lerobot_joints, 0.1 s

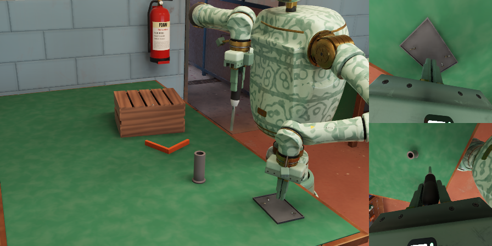R joints 111 -11 -86 83 141 -113 12, 360 136 341, 0 0 -100, -87 -50 0, 31. L joints 4 70 -26 120 87 -89 98, 317 366 47, 0 -7 -100, 57 -82 5, 2. Torso joints 335. Base. Camera 1082 1272 741, -39 -84 -37, -91 42 2
{"right_j1.pos": 111.3, "right_j2.pos": -11.0, "right_j3.pos": -86.4, "right_j4.pos": 83.0, "right_j5.pos": 140.6, "right_j6.pos": -113.0, "right_j7.pos": 11.9, "right_grip.pos": 28, "left_j1.pos": 4.2, "left_j2.pos": 70.3, "left_j3.pos": -26.1, "left_j4.pos": 119.9, "left_j5.pos": 87.2, "left_j6.pos": -88.6, "left_j7.pos": 97.5, "left_grip.pos": 2, "t1.pos": 334.8, "forward.pos": 0.0, "left.pos": 0.0, "turn_left.pos": 0.0}

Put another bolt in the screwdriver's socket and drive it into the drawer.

{"right_j1.pos": 111.3, "right_j2.pos": -11.0, "right_j3.pos": -86.4, "right_j4.pos": 83.0, "right_j5.pos": 140.7, "right_j6.pos": -113.0, "right_j7.pos": 11.9, "right_grip.pos": 0, "left_j1.pos": 6.0, "left_j2.pos": 69.6, "left_j3.pos": -23.9, "left_j4.pos": 116.8, "left_j5.pos": 96.6, "left_j6.pos": -85.5, "left_j7.pos": 95.9, "left_grip.pos": 3, "t1.pos": 334.9, "forward.pos": 0.0, "left.pos": 0.0, "turn_left.pos": 0.0}
